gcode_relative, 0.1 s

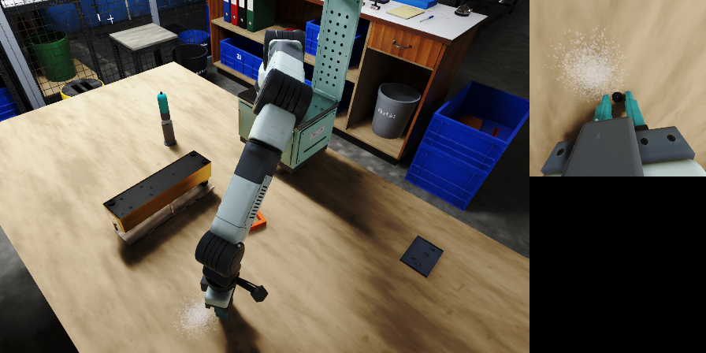R 526 283 12, 0 0 -100, -87 -50 0, 27. Camera 754 585 790, -55 -48 -68, -69 72 4

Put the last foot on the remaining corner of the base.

G91 G1 X0.5 Y0.0 Z0.2
